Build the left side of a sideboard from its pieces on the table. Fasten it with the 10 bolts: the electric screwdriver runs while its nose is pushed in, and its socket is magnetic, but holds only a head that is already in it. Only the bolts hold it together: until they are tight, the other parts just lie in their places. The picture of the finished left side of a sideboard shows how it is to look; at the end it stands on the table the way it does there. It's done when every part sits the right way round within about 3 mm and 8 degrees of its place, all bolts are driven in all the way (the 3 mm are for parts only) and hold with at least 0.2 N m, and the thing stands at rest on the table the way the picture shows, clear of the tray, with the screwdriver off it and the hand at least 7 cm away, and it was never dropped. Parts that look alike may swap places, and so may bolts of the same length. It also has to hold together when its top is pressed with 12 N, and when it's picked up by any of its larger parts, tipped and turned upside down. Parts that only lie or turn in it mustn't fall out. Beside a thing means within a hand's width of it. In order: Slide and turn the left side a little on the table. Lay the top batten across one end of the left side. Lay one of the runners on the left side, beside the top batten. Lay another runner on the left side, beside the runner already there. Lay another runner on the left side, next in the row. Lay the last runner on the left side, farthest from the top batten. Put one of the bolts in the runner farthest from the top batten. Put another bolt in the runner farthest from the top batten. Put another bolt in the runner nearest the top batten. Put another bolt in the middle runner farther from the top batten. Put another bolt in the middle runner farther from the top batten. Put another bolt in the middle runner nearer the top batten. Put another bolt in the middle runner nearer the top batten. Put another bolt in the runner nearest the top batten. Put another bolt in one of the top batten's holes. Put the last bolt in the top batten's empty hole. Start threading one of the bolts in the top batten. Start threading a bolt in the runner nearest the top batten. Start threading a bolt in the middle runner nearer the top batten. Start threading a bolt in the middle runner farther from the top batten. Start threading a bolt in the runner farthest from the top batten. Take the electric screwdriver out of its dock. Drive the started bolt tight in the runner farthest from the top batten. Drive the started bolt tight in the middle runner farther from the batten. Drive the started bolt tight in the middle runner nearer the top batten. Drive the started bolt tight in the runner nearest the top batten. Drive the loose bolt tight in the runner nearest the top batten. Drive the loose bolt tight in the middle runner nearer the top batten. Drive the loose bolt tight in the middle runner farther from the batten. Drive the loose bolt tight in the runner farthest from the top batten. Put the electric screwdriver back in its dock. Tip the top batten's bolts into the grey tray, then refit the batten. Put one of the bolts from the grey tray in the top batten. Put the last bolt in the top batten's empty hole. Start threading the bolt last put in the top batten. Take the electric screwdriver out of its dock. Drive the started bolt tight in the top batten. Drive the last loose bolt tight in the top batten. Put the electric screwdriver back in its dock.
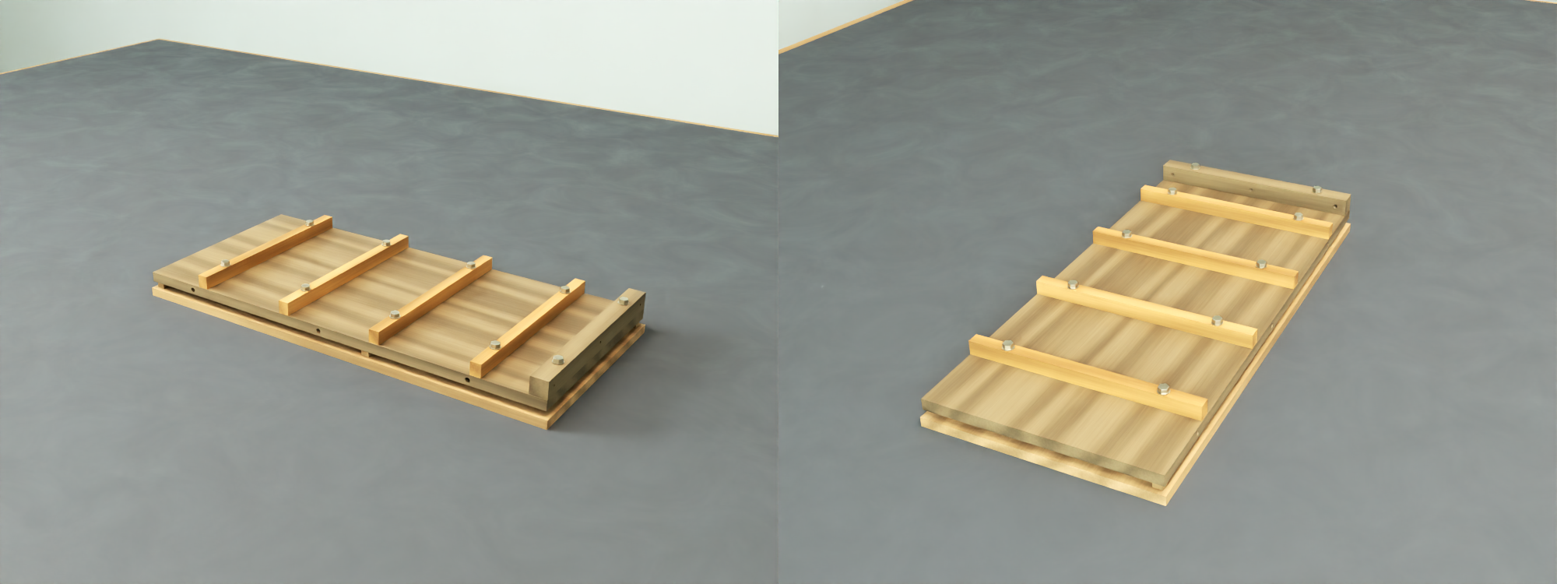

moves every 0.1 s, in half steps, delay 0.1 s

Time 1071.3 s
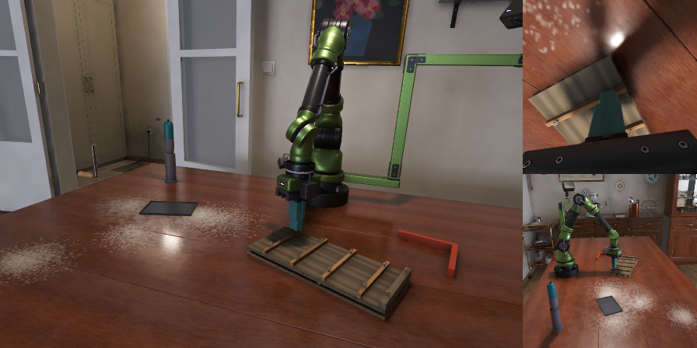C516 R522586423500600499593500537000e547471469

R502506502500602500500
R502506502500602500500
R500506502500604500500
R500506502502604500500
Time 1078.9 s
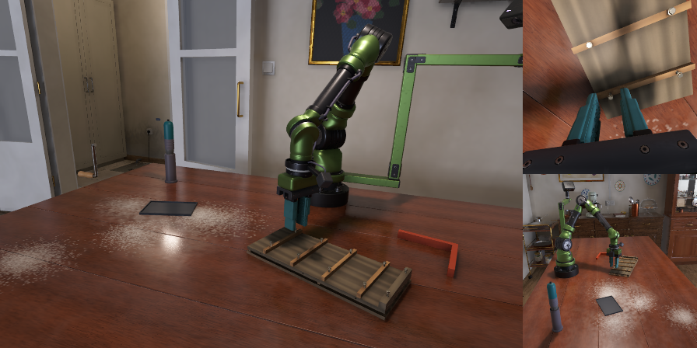C516 R522585424500600500426500433030e566476462

R500498498500428500500
R500498500500410500500
R500500500500402500500
R500500500500400500500
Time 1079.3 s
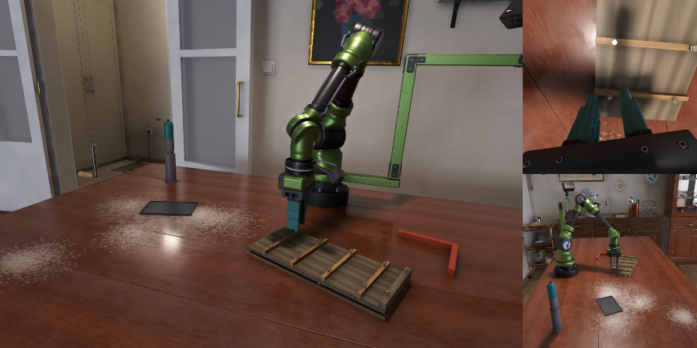C516 R522584423499600500475500403030e560473465

R500498500500400502500
R500500500500398500500
R500500498500398500500
R500500498500398500500
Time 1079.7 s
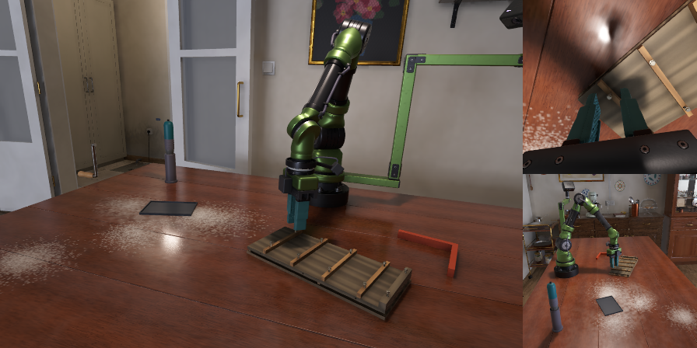C516 R522585423499600500550500413030e554471468

R502500500500398500500
R500500500500398500500
R500500500500400500500
R500500498500406500500
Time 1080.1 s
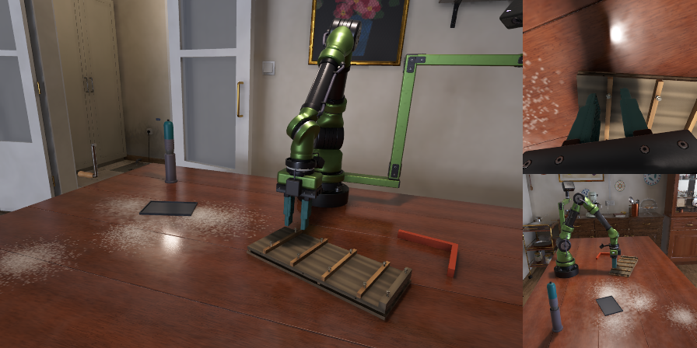C516 R522584423500600499596500473030e549471470

R500500498500414500500
R500502498500436500500
R500502500500462500500
R502502500500482500500
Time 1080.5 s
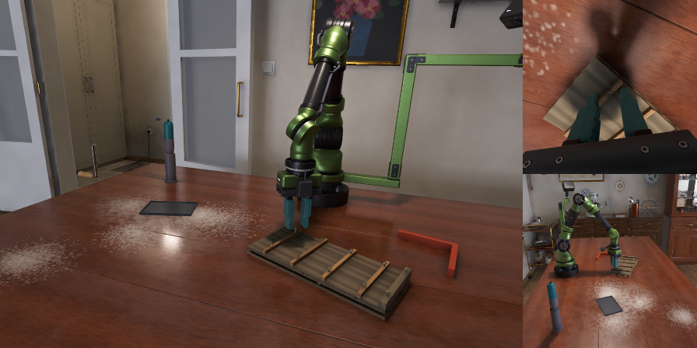C516 R522585423500600499596500529030e547470470

hold
hold
hold
hold
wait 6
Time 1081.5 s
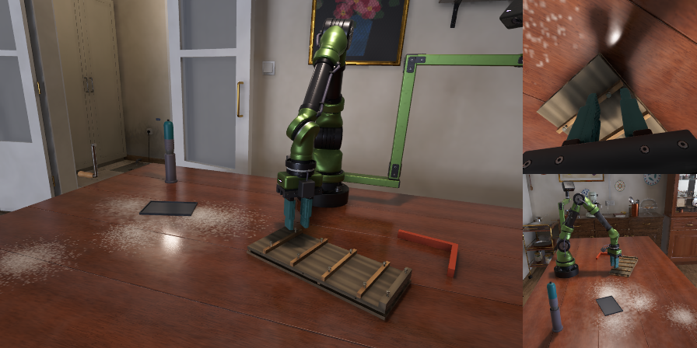C516 R522585423500600499594500533030e547470470

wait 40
R500500500500500500470
hold
hold
hold
hold
hold
hold
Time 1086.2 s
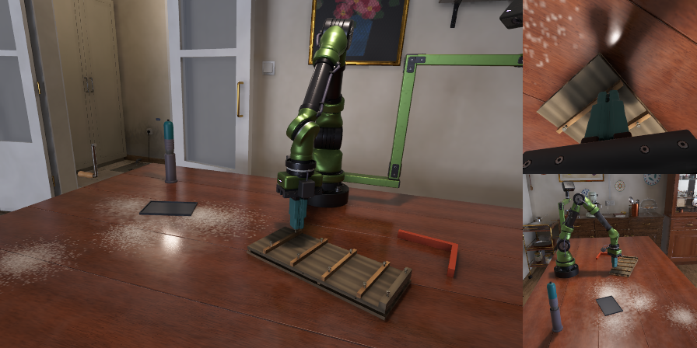C516 R522585423500600499594500533000e547470470

hold
R498500502
R495504505
R495506507
R499508504
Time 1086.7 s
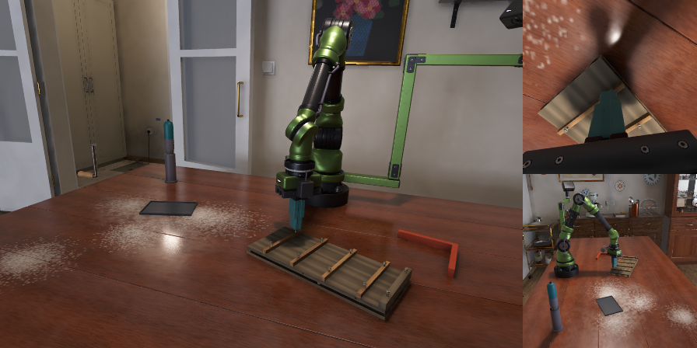C516 R522586423500600499594500533000e546471470

R500508502
hold
R502506502
R502506500
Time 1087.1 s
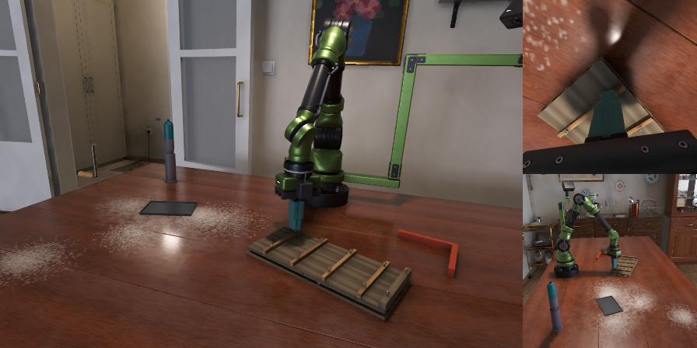C516 R521586424500600499594500533000e546471470

hold
R502506500
R502506500502512500500e509504491
R502506500502552500500
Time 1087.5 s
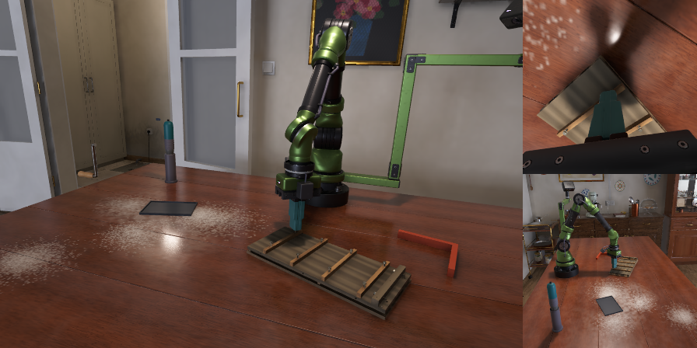C516 R522586423500600499595500530000e547471469

R500506500500588500500
R500506500500602500500
R500506500500604500500
R500506500500604500500
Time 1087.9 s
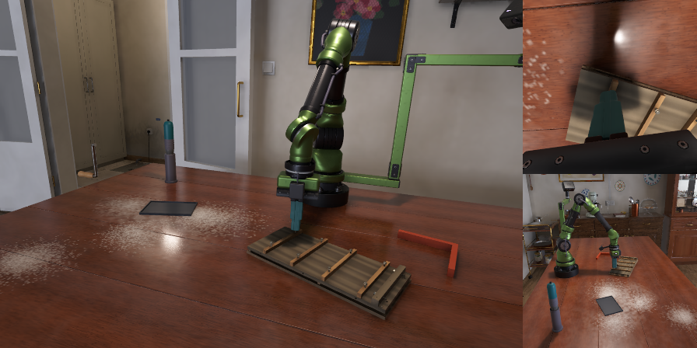C516 R522586423500600499592500460000e551471468

R500506500500604500500
R500506500500604500500e529510482
R500506502500604500500
R500506502500604500500
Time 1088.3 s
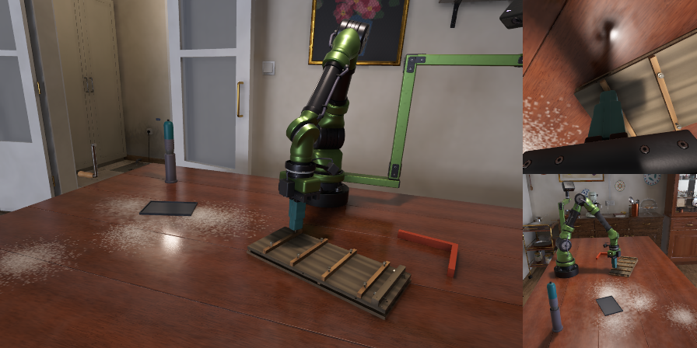C516 R522586423499600499537500407000e557473465

R500506502502604500500
R500506500502604500500
R500506500500604500500
R500506500500604500500
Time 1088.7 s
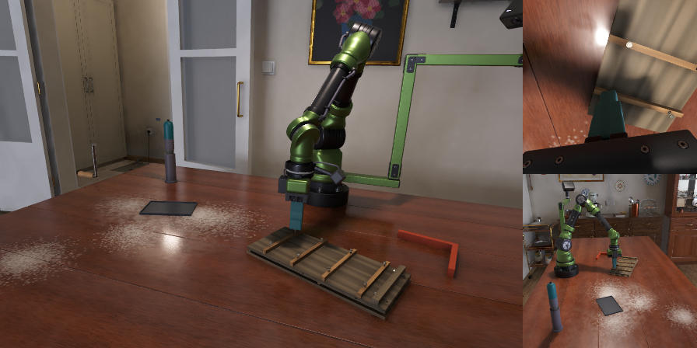C516 R522586423499600501469500405000e561474463

R500506502500604500500e542524476
R502506502500604500500
R502504500500590500500
R502500500500552500500
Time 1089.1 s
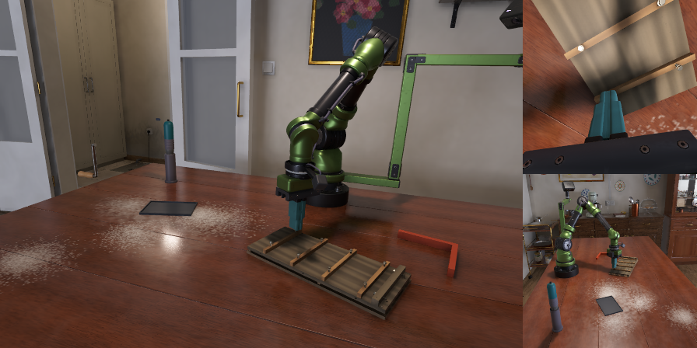C516 R522586424500600501409500460000e571480458

R500498502500504500500
R500496502500452500500
R500498500500414500500
R500500498500402500500
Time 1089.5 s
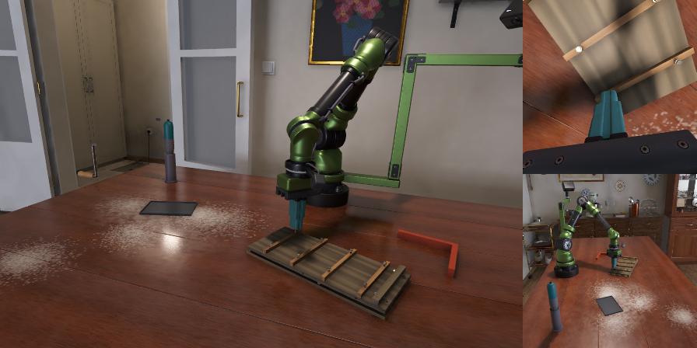C516 R522586424499600501418500443000e570479459

R500498498500400500500
R500498500500400500500
R500500500500400500500
R500500500500400500500
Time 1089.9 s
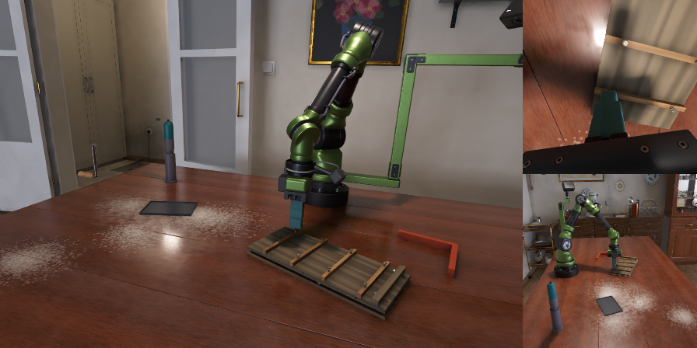C516 R522586423499600500490500401000e560474464

R500500500500400500500
R500500500500400500500
R500500500500400500500
R500500500500400500500
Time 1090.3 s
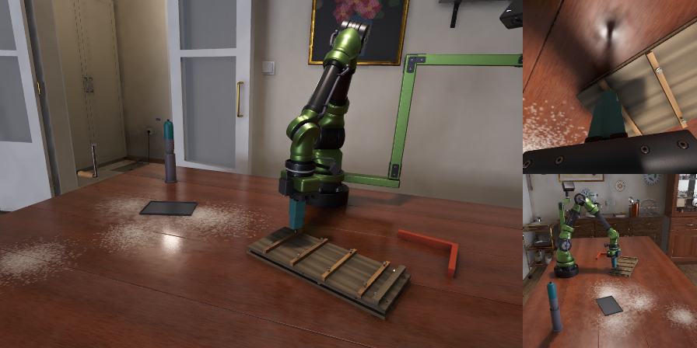C516 R522585423499600500554500416000e555472466

R500500500500400500500
R500500500500400500500
R500500500500400500500
R500500500500400500500e487500504
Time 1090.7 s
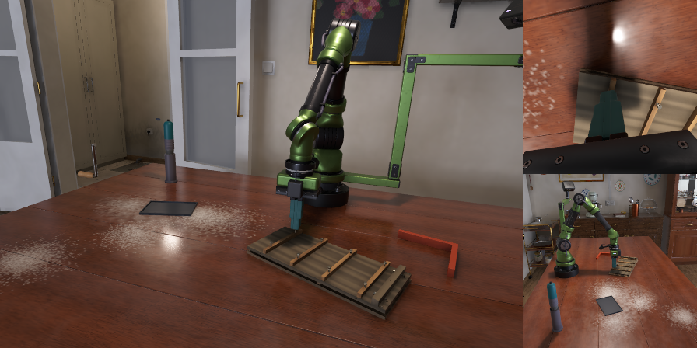C516 R522585423500600499599500487000e549471469

R500500500500400500500
R500500500500400500500
R500500500500400500500
R500500498500400500500
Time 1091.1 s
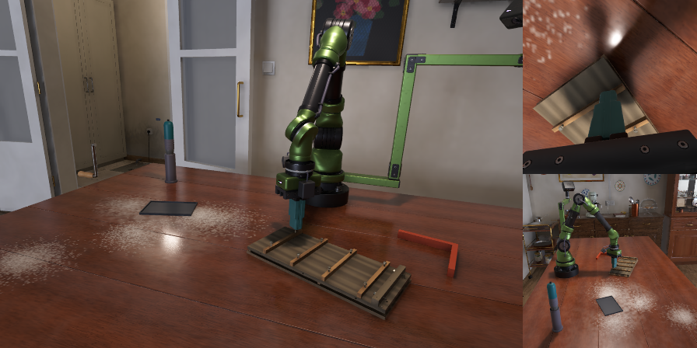C516 R522586423500600499581500559000e546471470

R500500500500414500500
R500504500500452500500
R500508500500484500500
R500506500
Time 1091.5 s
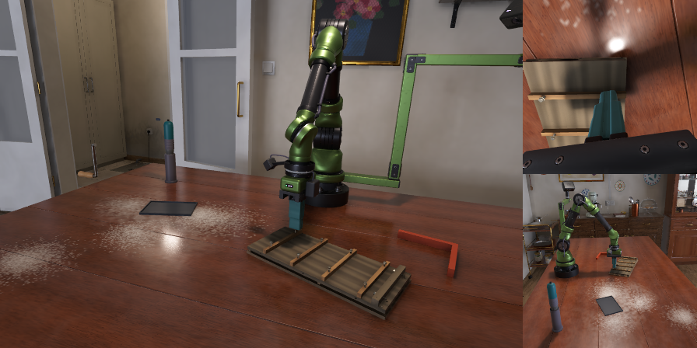C516 R522586423500600500550500587000e544471470

R502506500500514500500
R502504500500552500500
R502504502500588500500
R500504502500600500500
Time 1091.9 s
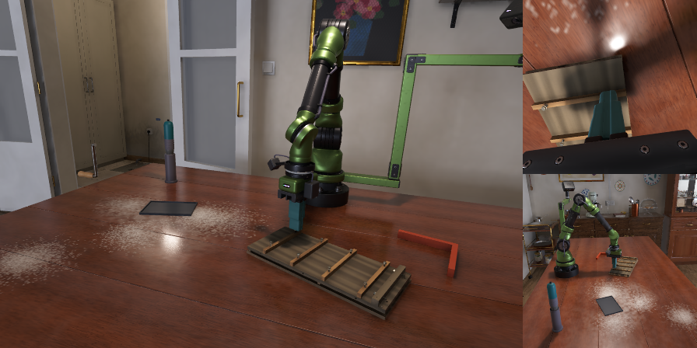C516 R522586423500600499577500564000e545471470

R500504502500602500500
R502504500502604500500
R502504500502604498500e527506486
R500504500500604500500
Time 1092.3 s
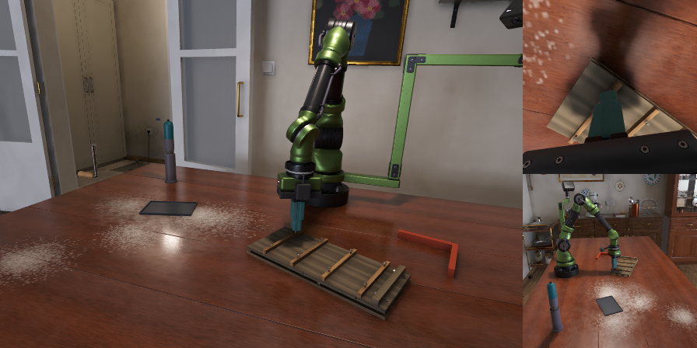C516 R522586423500600500600500493000e550471468

R500504502500602500500
R500504502500602500500
R500504502500604500500
R500504500500604500500
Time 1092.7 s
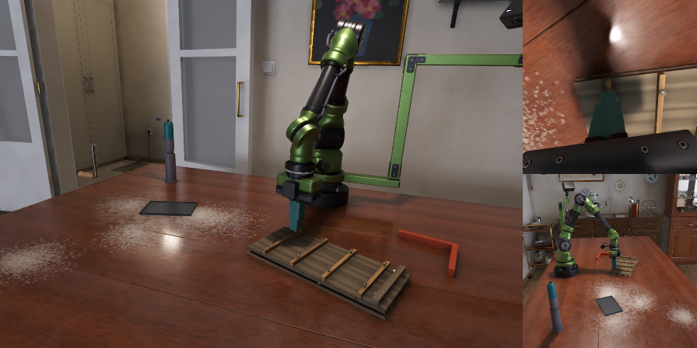C516 R522586423499600500567500425000e554472466

R502504502500602500500
R500504502500602500500
R500504502500604500500e533514481
R500504500500604500500
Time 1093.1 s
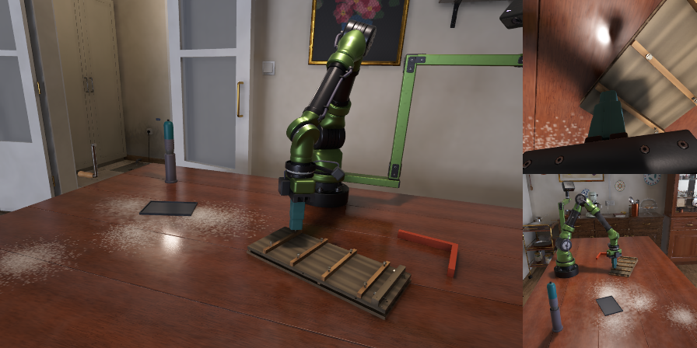C516 R522586423499600500496500400000e560474464

R500506500500602500500
R500506502500602500500
R502506502500602500500
R502506502500604500500
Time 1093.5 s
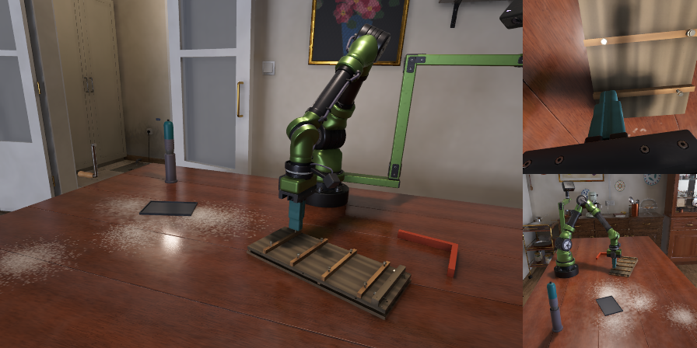C516 R522586423499600500428500430000e568477460

R500504502500592500500
R500502502500552500500e527518486
R502498502502516500530
R502494500
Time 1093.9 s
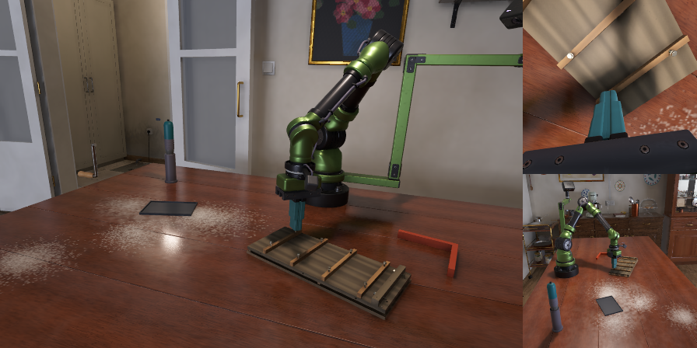C516 R522586424500600501406500466000e573481457

R500492498500502500500
R500494500
hold
hold
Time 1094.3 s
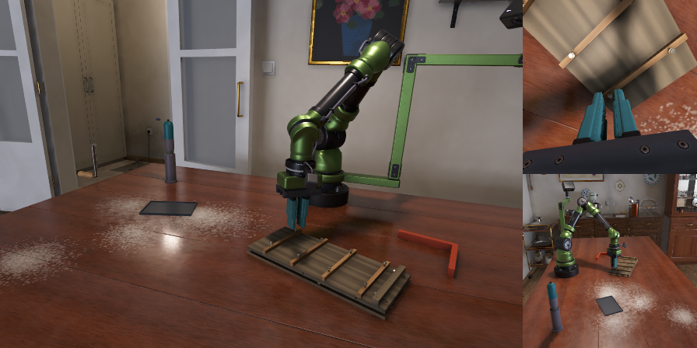C516 R522585424500600501406500467029e573480458

hold
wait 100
R498496500
R498492500
R495482503
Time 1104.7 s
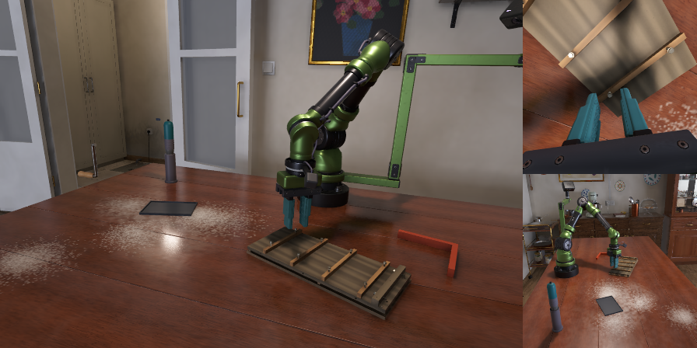C516 R522584424500600501406500467030e573480458

R488472510500498500500
R478466523502496500540
R465462541502494502540
R450460557502492502540
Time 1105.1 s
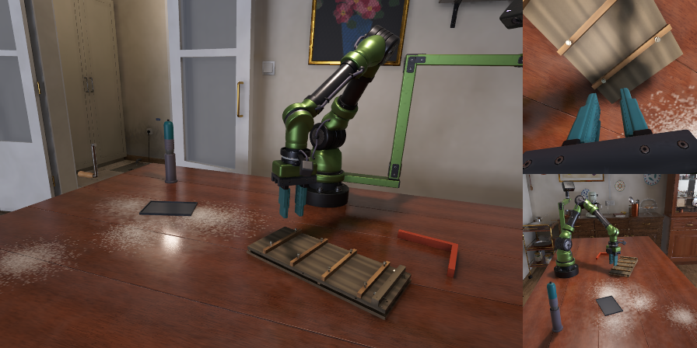C516 R518578428499600502406500465030e572477462

R436460569504492503540
R429462576504492503540
R427464577504490503535
R427464575504490503500
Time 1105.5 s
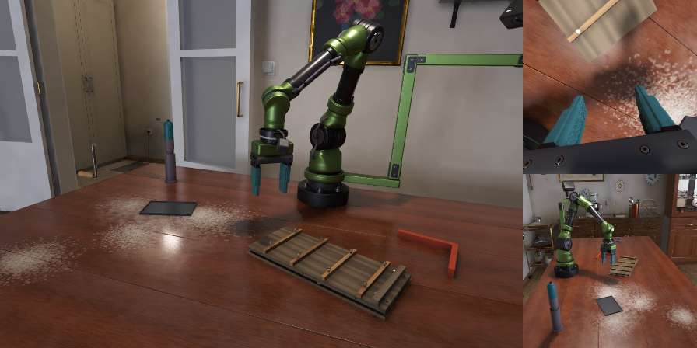C516 R502568445497600503409498458081e562470473

R427462575504490503500
R429460576506490503500
R429462576506490503500
R431462578504490503500
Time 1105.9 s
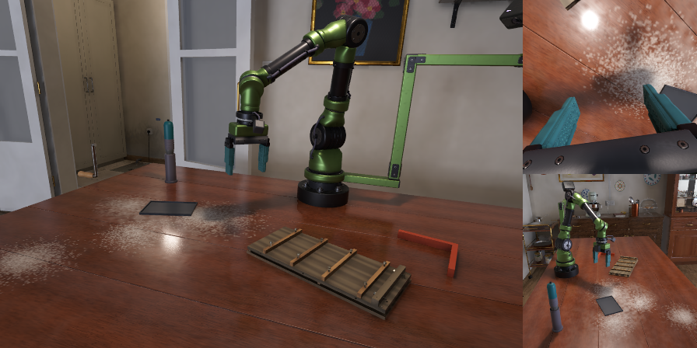C516 R486559462495600506413498451088e554466480

R431462578504492503500
R429464576506492503500
R429470576506490503500
R429476578504490503500
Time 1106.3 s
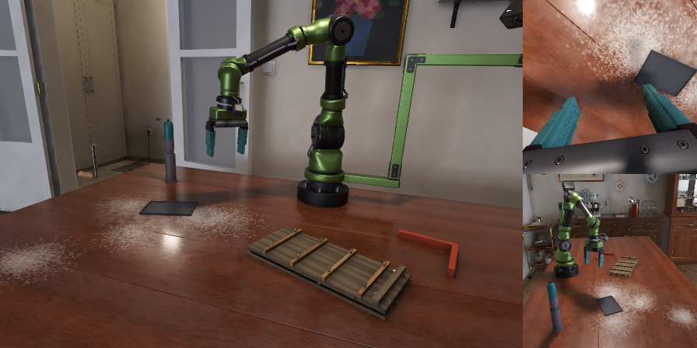C516 R470552479493599508417499445088e546466482

R427480577503490505500
R424480579503490505500
R424480579504490503500
R424482579504492503500
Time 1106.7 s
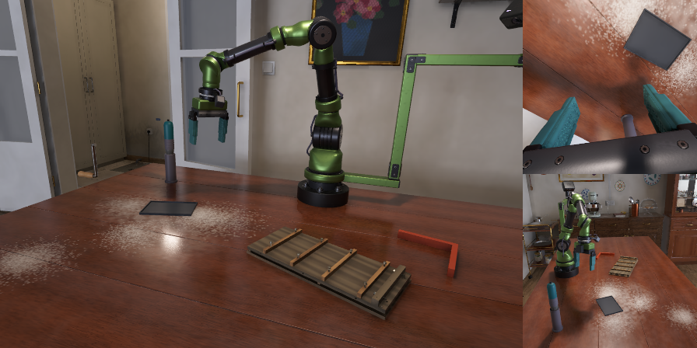C516 R454547496491599510421499438088e533470478

R424484581506492503500
R424484581506490503500
R426484581504490503500
R428484582504492503500
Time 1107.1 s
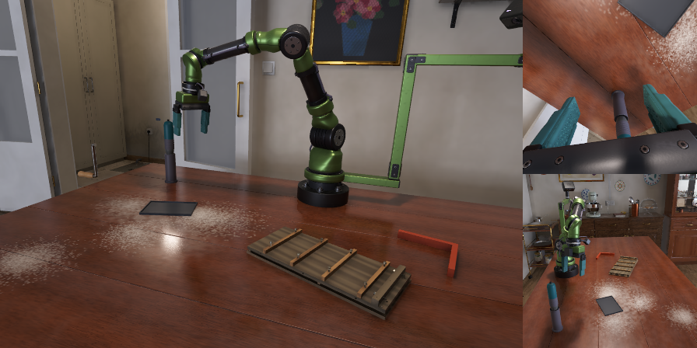C516 R437543514489599512426500433088e516476480

R428482580506492503500
R436484569503492505500
R446486556501494504500
R461490542502496502500
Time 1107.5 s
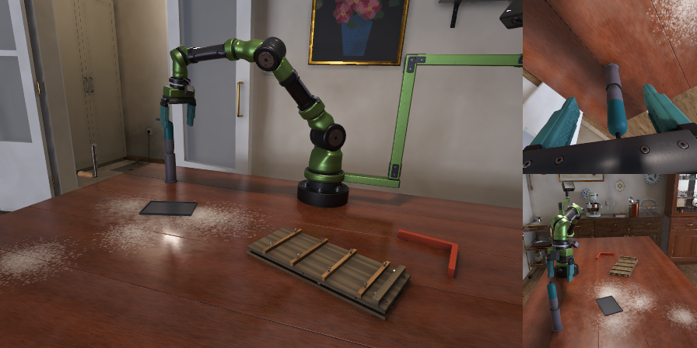C516 R423540529487598513429500429088e502484489

R476496524
R486498510
hold
hold
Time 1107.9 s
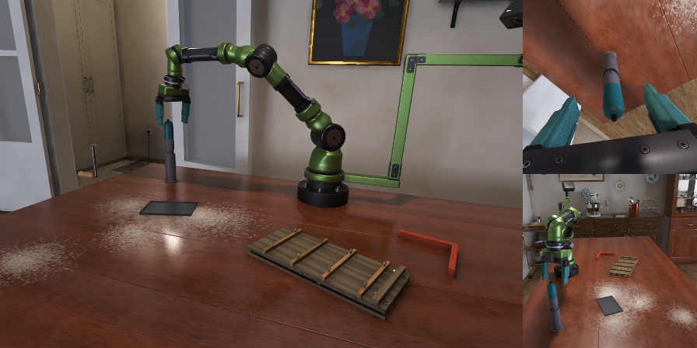C516 R420540532486598514430500429088e498487492

R500500500
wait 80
R498506502
R495514505
R491526509
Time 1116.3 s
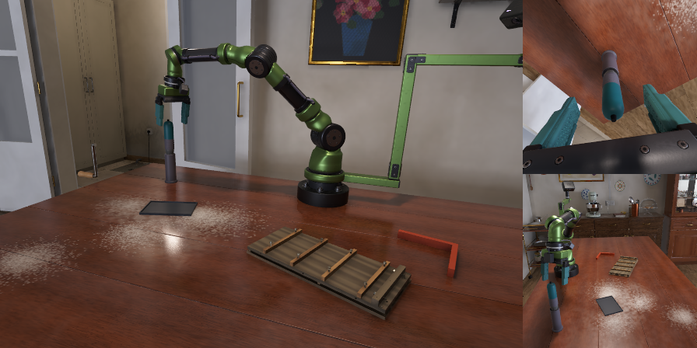C516 R419541533486598514430500429088e497487492

R486538510500500500480
R484544510
R484542512e478526496
R486534512
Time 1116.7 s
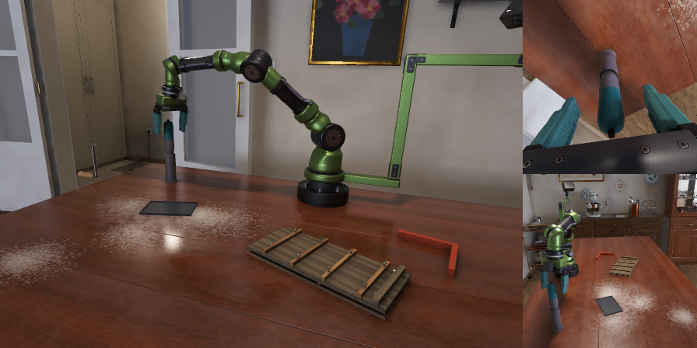C516 R416550535486598514430500429088e493492492

R486526510e482524497
R490518511
R495512505
R497506504
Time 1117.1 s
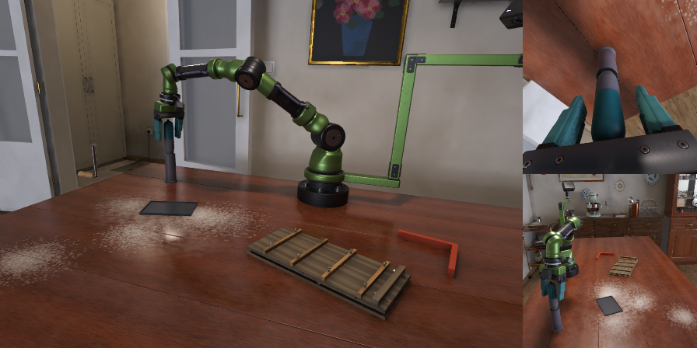C516 R414554537486598514430500429068e490496492

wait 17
R500500500500500500493
hold
hold
R500500500500500500504
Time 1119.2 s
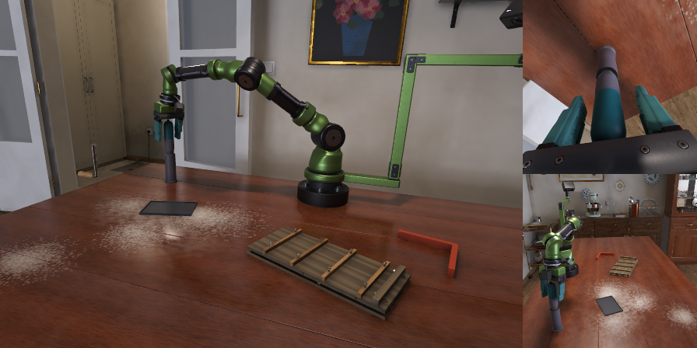C516 R414555537486598514430500429064e490496493

R500500500500500500504
R500500500500500500504
hold
R500500500500500500493
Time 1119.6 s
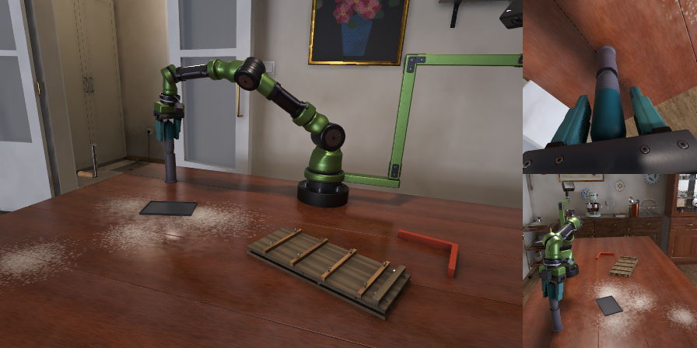C516 R414555537486598514430500429055e490496493

hold
R500500500500500500493
hold
R500500500500500500493
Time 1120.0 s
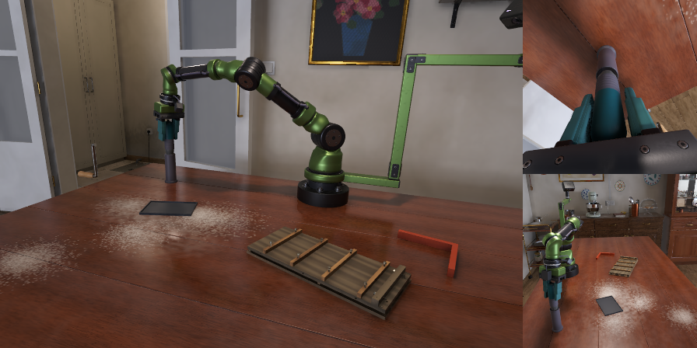C516 R414555538486598514430500429041e490496493

hold
R500500500500500500493
hold
hold
R500500500500500500504
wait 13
R500498500
R500496500
R502490498
